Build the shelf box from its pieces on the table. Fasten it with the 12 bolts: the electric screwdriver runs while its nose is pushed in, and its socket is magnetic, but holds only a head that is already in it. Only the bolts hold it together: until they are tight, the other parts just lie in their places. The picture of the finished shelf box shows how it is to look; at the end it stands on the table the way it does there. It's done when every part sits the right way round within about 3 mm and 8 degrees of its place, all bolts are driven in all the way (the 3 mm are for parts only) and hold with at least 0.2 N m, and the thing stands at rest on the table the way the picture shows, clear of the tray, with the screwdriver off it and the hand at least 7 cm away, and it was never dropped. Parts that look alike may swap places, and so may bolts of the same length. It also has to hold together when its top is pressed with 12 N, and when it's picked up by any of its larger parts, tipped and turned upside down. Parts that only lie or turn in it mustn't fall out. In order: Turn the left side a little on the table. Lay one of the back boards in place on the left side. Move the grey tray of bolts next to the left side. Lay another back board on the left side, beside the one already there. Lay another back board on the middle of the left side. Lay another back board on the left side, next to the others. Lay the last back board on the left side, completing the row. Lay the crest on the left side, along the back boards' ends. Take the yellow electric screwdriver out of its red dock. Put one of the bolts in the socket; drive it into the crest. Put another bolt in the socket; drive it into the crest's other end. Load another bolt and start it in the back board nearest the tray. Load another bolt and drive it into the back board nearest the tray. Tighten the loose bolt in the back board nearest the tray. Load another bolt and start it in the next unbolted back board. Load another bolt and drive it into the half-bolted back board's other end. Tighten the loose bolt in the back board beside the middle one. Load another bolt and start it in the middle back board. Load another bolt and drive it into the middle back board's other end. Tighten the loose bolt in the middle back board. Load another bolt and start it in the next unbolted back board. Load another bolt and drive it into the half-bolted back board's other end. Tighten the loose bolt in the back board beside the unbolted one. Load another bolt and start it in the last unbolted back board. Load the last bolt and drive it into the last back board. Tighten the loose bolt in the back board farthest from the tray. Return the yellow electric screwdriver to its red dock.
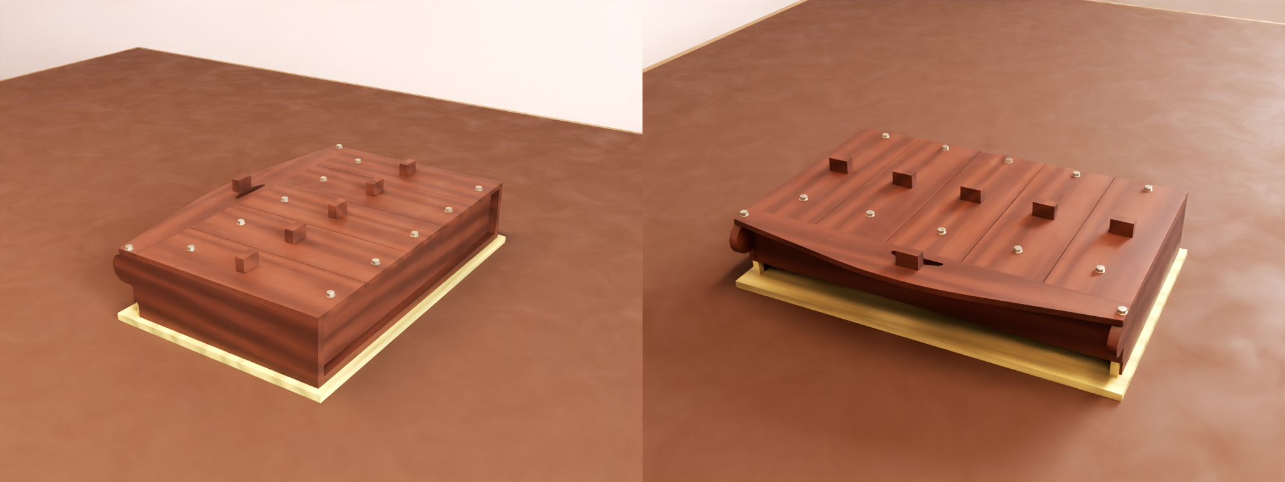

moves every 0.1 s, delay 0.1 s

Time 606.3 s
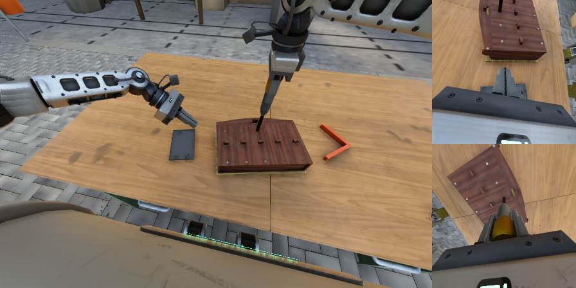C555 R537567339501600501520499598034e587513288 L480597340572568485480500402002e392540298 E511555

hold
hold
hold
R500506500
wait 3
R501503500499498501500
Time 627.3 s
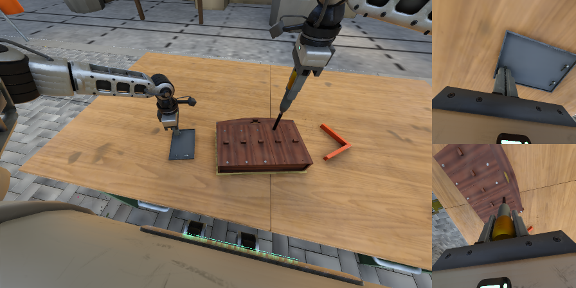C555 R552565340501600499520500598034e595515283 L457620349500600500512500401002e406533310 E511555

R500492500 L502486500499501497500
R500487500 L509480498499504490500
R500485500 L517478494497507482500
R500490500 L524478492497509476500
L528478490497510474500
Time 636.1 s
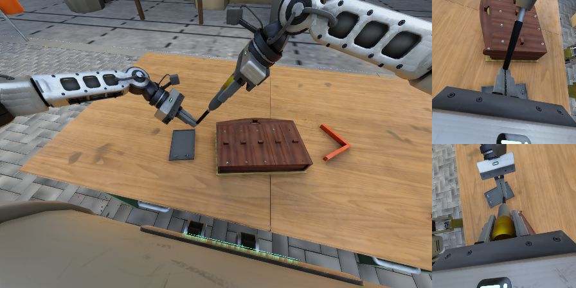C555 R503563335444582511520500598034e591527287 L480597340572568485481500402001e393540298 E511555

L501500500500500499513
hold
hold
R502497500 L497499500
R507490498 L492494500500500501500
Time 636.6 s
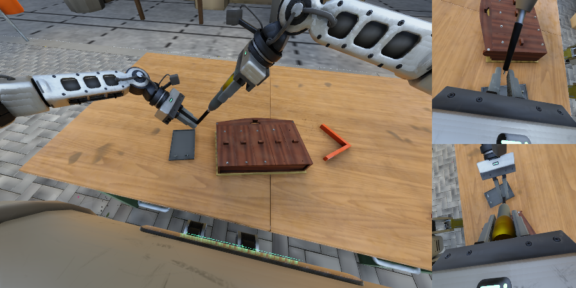C555 R503563335445582511520500598034e591527287 L481597340572567485480500402014e393540298 E511555

R516483494500500498500 L488492498500500504500
R529480487499500492500 L488500488500498513500
R539482481497500487500 L490511479501496522495
R544486477497500485500 L491518476502495526500
R545491475497500484500e518480482 L491522476502495527500
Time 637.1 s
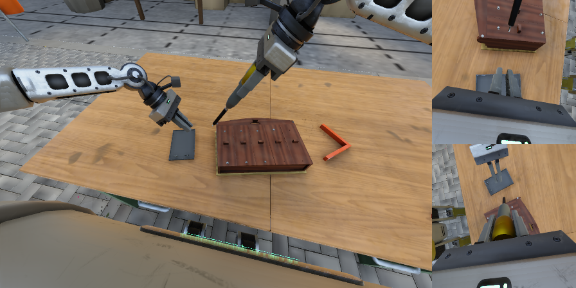C555 R517555329456590509520500598034e597521283 L475598334555583489485497401008e390535297 E511555

R546495474497500484500 L490523477502494527500e513489514
R547498472497500485500 L489523479503494527500
R547501471496500485500 L490522482503494525500
R546505472496500485500 L492521486503494521500
R542510474497500485500 L494517492503496515500
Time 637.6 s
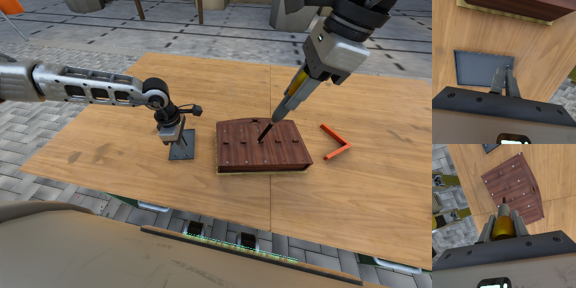C555 R541553314483599503520500598034e607513272 L469610323511599498497498400008e397530304 E511555

R536514478497500487500 L496512496502498509500
R523516486498500491500e508501490
R511514493499500495500
R504508498
hold
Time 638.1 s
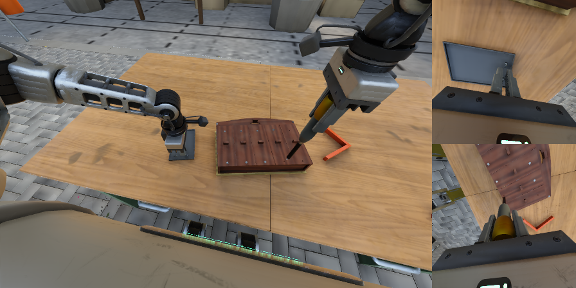C555 R555561305500600500521500598034e613514265 L468615322500600500500500400008e403532308 E511555

L500500500
hold
hold
hold
hold
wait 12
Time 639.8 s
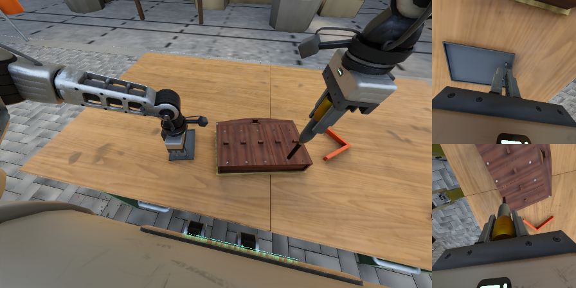C555 R555561306500600500521500598034e613514265 L468615322500600500500500400008e403532308 E511555

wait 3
L500501500
R498503500 L500507499
R495506501 L499512499
R496506501 L499512500
R499505500 L500509501
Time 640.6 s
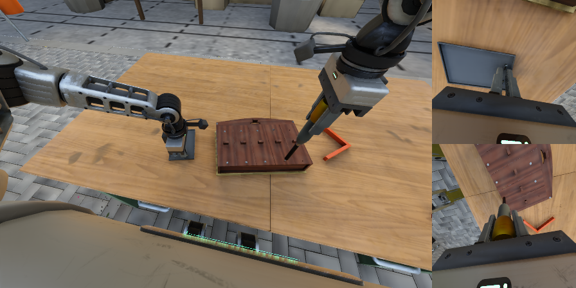C555 R553563306500600500520500598034e613515266 L468618321500600500500500400008e403533308 E511555

R500504499 L501505500
R500504500 L500502500500500500503
R499504500 L500500500500500500503
R499503500 L500500499500500500496
R499501500 L501500499
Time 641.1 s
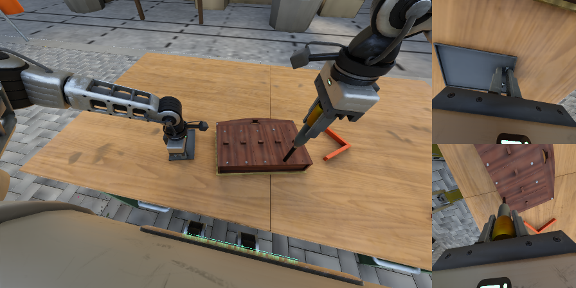C555 R553565306501600500521500598034e613516266 L468620322500600500500500400004e404535308 E511555

R500501500 L502501500
L503501501
hold
L501501500
hold
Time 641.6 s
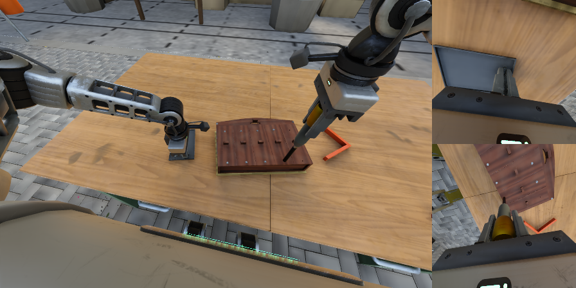C555 R553565306501600500521500598034e613516266 L469620322500600500500500400004e405535309 E511555

L500501500500500500495
hold
hold
hold
hold
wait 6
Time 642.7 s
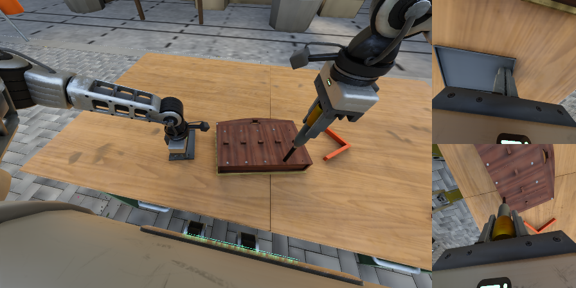C555 R553565306501600500521500598034e613516266 L469620322500600500500500400002e405535309 E511555

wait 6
R500503500
R500504500
R500504500
hold
hold
hold
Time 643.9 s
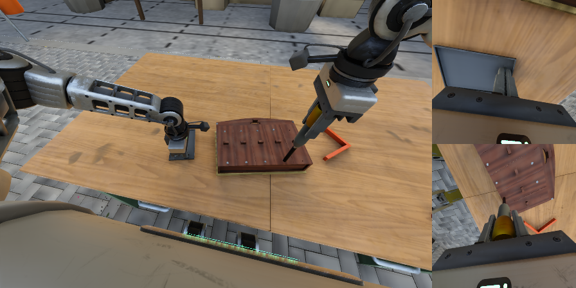C555 R553566306501600500521499598034e613517266 L469620322500600500500500400002e405535309 E511555

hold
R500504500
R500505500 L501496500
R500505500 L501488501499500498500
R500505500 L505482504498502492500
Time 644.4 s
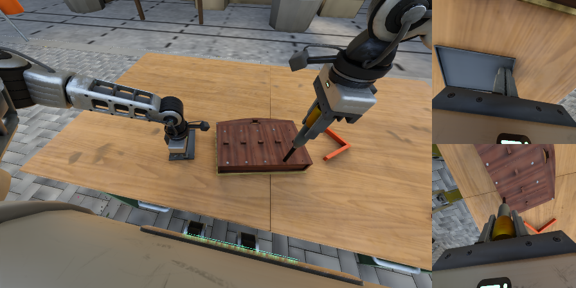C555 R553566306501600500521500598034e613517266 L469619322500600500500500400002e405535309 E511555

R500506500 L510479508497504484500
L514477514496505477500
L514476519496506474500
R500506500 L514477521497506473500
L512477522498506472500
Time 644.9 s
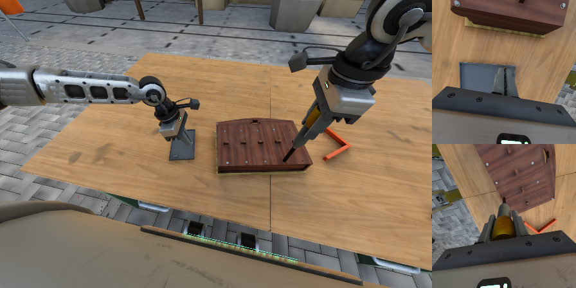C555 R553567306501600500520499598034e613517267 L475607328536593492490495401003e396533302 E511555

L510479522498505474500
R500506500 L509481522499505476500
L507487519500504481500
L505494513500502487500
R500506500 L504498507500501493500
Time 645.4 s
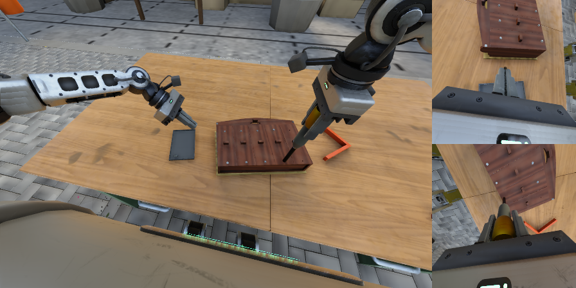C555 R553567306501600500521499598034e613517267 L480597339570570486481499402002e392539298 E511555

L502500503
hold
hold
R500506500
hold
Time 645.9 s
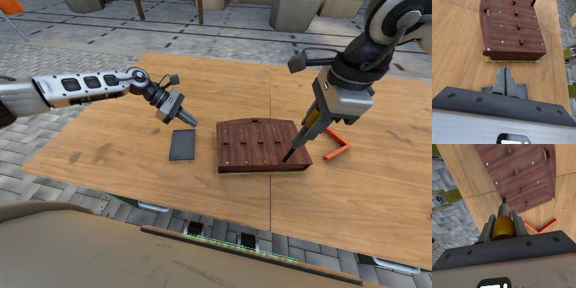C555 R553567306501600500521499598034e613517267 L481597340573567485480500402002e393541299 E511555

R500506500
hold
hold
R500506500
hold
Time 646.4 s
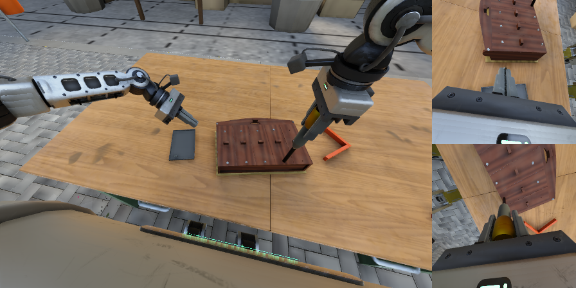C555 R553567306501600500521499598034e613517267 L481597340572567485480500402002e393541299 E511555

R500506500
hold
R500506500
hold
R500506500
